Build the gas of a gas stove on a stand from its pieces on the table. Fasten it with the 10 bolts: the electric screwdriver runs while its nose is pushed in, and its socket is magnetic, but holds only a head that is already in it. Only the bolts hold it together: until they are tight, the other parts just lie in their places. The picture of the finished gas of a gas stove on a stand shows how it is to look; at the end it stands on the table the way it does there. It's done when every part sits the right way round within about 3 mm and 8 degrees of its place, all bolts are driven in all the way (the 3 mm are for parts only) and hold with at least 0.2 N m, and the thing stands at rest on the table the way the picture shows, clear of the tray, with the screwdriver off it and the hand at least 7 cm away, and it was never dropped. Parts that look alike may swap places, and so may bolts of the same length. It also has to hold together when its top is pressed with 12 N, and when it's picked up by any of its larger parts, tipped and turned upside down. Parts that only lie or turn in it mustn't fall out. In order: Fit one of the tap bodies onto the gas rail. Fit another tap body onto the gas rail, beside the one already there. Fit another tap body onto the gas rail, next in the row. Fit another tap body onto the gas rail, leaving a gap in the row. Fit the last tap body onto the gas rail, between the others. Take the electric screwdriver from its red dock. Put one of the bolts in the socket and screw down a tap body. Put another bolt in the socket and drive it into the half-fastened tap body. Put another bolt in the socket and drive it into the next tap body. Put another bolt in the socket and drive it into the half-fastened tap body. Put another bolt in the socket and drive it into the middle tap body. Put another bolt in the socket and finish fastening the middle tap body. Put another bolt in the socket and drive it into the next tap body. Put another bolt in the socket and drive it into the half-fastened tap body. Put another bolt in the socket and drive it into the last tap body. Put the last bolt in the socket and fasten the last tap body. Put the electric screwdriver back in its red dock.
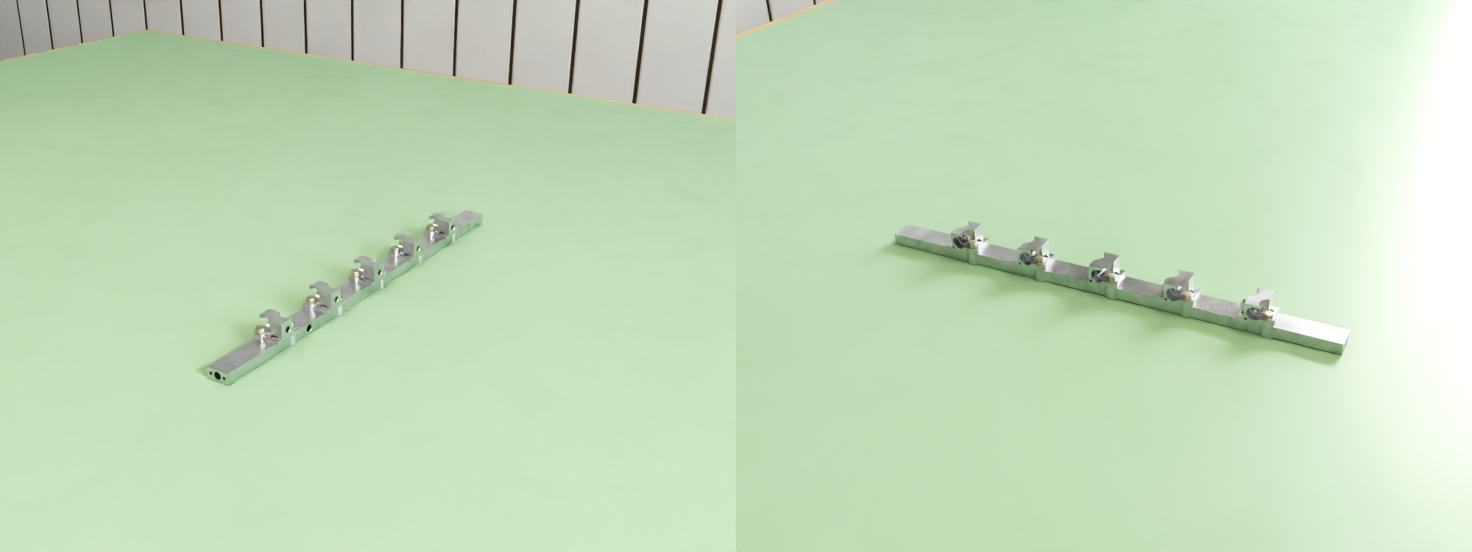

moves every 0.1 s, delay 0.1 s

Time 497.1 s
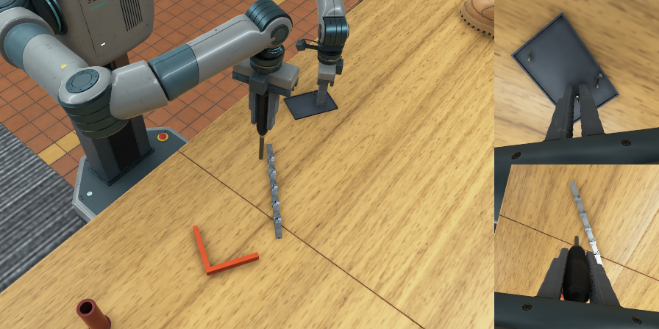C553 R509691424499600501591501458028e433639388 L557755507500600500514500599010e544658586

L502491500
L505489499
L511489498500501500503
L515490497
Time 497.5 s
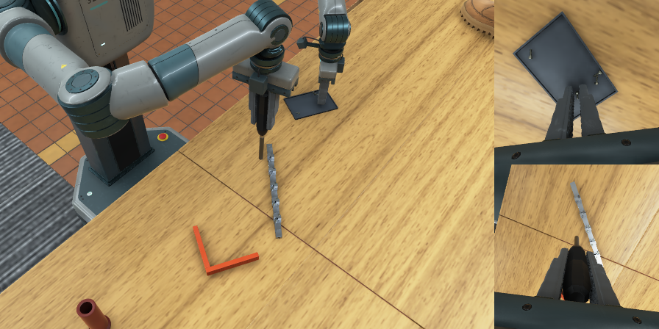C553 R509691424499600501591501458028e433639388 L558752506500600500514500599010e544657586

L516492497500502500496
L514495497e502496490
Re502505501 L509497498
hold
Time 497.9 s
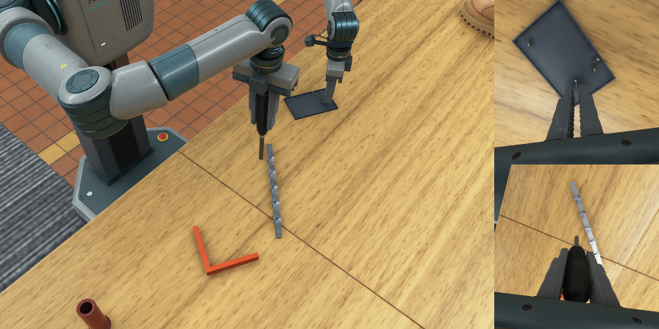C553 R509691424499600501591501458028e433639388 L563750506499600500515500599009e545657585

hold
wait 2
L499498500
hold
hold
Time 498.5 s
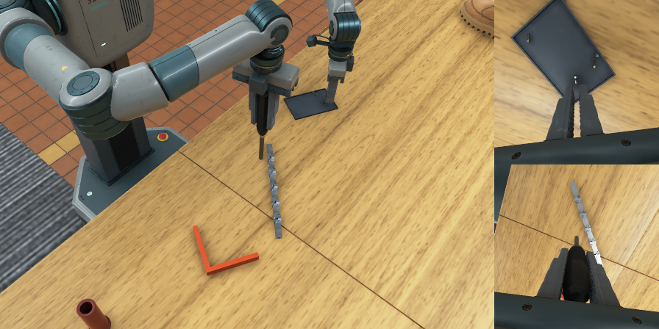C553 R509691424500600501591501458028e433640388 L564750505500600500516500599009e545656584

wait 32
L498499500
L496501500500502500500
L494503501500505500500
L493507501500506500500
L494509501500506500500
L496510501
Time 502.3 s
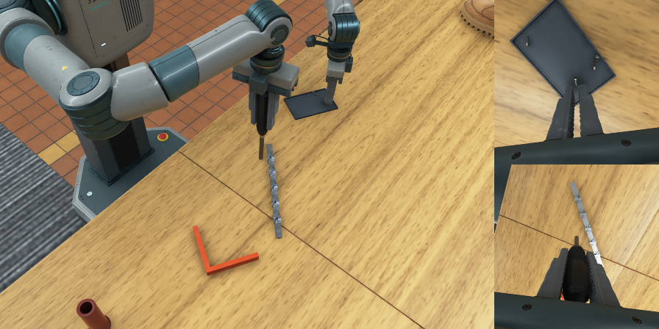C553 R509691424499600501591501458028e433640388 L563751505500600500519500598009e545657584

L497508500
L498505500
hold
hold
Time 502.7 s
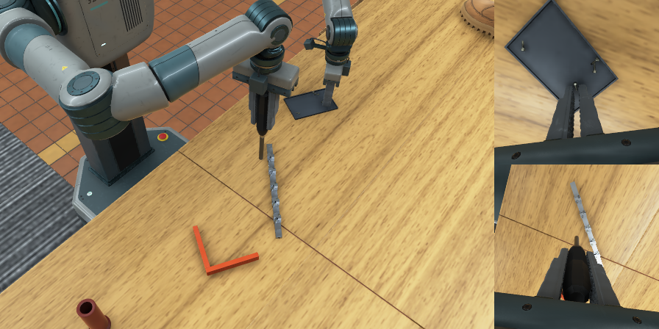C553 R509691424499600501591501458028e433640388 L562754506499600500522500598009e545658584

L499499500500500500491
hold
hold
hold
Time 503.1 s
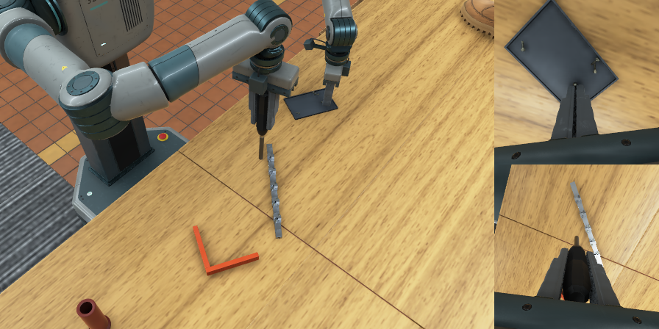C553 R509691424499600501591501458028e433640388 L562755506499600500522500598002e545658584

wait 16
L499497500
R497499500 L499494500
L499487500e500493498
Re501502501 L498479498499499501500
R498498500 L493475492498497504500e501490497
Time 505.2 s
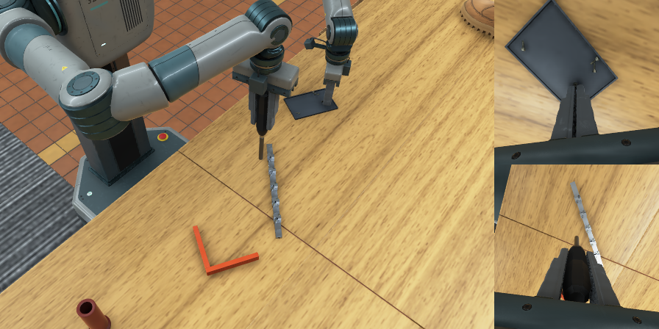C553 R509691424499600501591501458028e433640388 L563753506499600500522500598002e545658584

L487475483496495507500
L479477470493491513500
L471483459490488518500
L465488450488485524500
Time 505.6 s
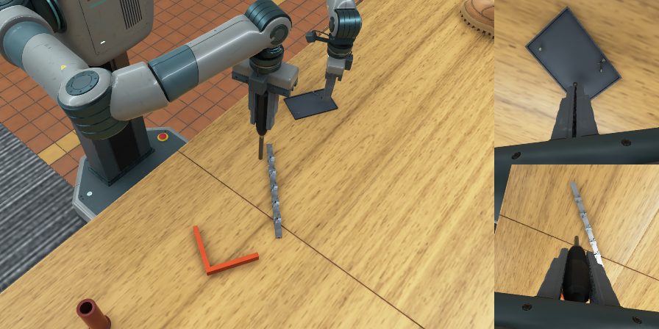C553 R509691424499600501591501458028e433639388 L560746502494600496518505598002e545655584

L462490444486484527500
L460489440487483529500e504520475
L459488439487483530500
L457487438489483531500
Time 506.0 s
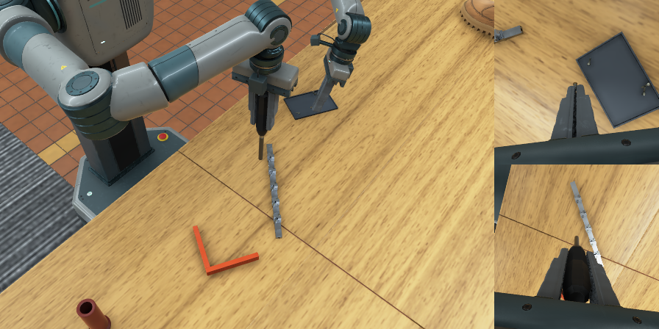C553 R509691424499600501591501458028e433639388 L550743486470593481499520598002e546659578

L457486438490484532500
L457486438491485533500e500533467
L458486437491486533500
L459487438492487534500
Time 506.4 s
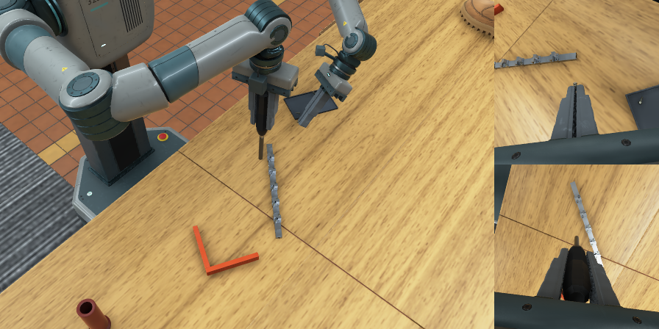C553 R509691424500600501591501458028e433640388 L537740467446577464474525593002e547668569

L459488439493487534500
L461488441494489535500
L463488443495490535500e486548456
L465486446496492534500
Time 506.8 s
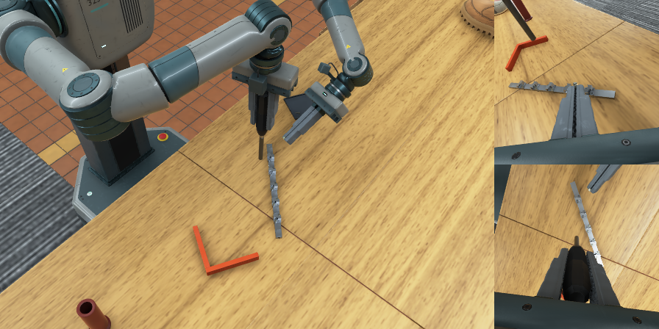C553 R509691424499600501591501458028e433641388 L525737448429551451454519587002e545680559

L466486449496493532500
L469486456497495527500
L474487463498496521500
L481489474498498514500
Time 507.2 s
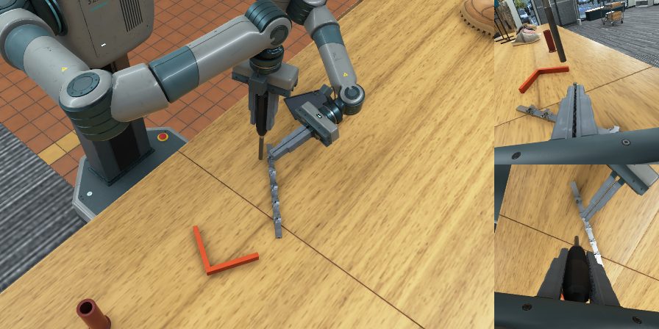C553 R509691424499600501591501458028e433640388 L516733432420522444444505583002e541693546

L487491484
L491494492
hold
hold
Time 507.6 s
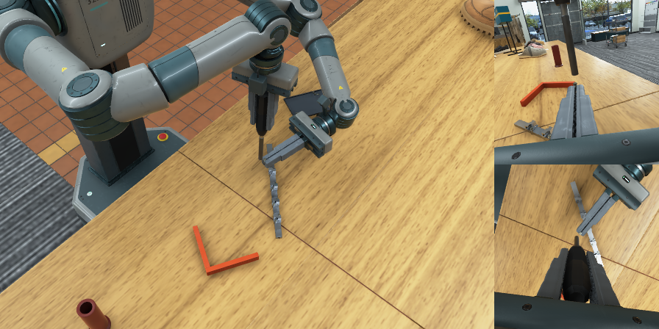C553 R509691424499600501591501458028e433640388 L511730425419512443442500582002e538698541

hold
hold
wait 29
L496497499
L492496499
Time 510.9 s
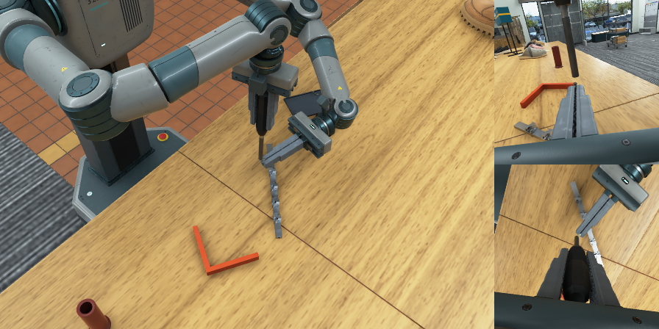C553 R509691424499600501591501458028e433640388 L510730425419511443442500582002e538698541

L492495499
L494494500
hold
hold
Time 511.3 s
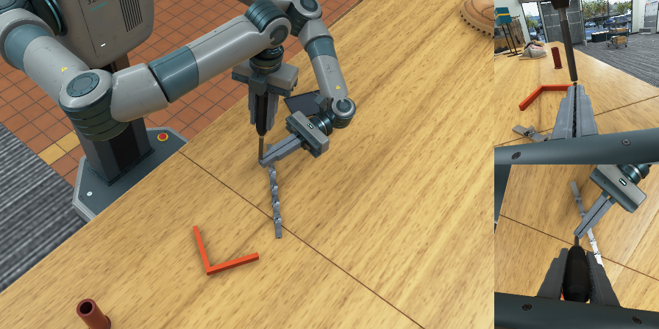C553 R509691424499600501591501458028e433640388 L509729425419512443442500582002e538697541

hold
L499498500
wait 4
R499499501
R498500501
R498501502
R499501501
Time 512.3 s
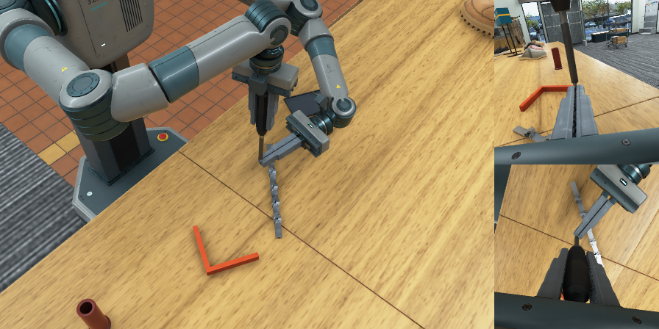C553 R509692424499600501591501458028e433640388 L509729425419512443442500582002e538697542

R500502500
hold
R500500502 L498497500499500501500
hold
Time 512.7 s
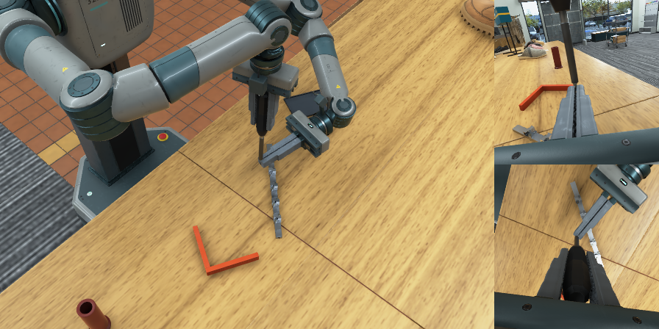C553 R509692424499600501591501458028e433640388 L509729425419512443442499582002e538697542

R500500501 L498497500
R500500501
R500500501
R499500501500505499500
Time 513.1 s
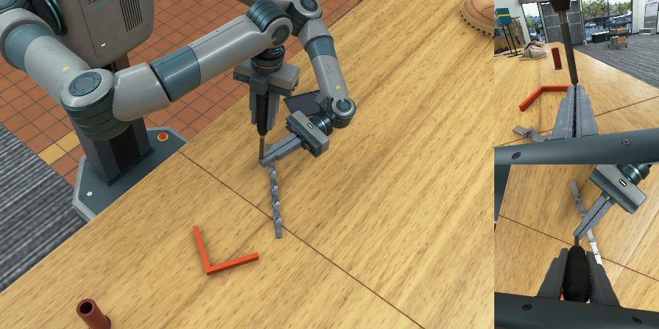C553 R509692424499600501591501458028e434640388 L509729425419511443442500582002e538698541

R499499500500513499500
R499499500500521499500
R499500501500525499500
R499500501500527499500
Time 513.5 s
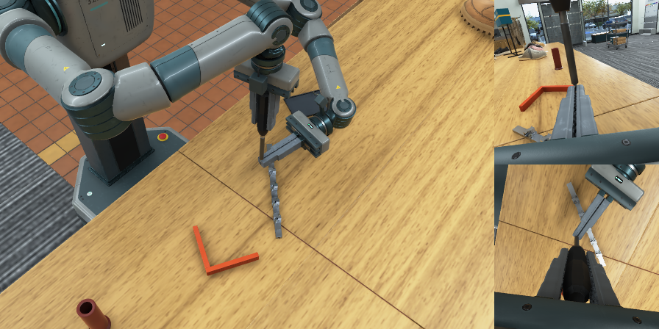C553 R509692424499600501586501449028e434640388 L509729425419511443442500582002e538698541

R498500502500527499500
R498499501500527499500
R497499500500527499500
R498499499500528499500
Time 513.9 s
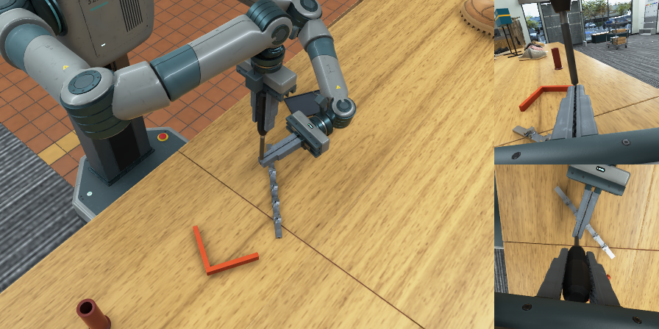C553 R509692425500600501568501427028e433639388 L509729425419511443442500582002e538698541

R499500499500528499500
R500500500500528500500
R500500501500527500500
R500499501500527499500
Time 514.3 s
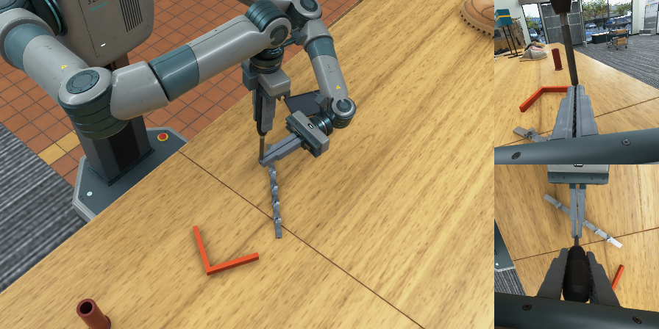C553 R509692424500600501544501410028e433639388 L509729425419511442442500582002e538698541

R499499501500527499500
R498499501500527499500
R498499500500527499500
R498499500500522499500
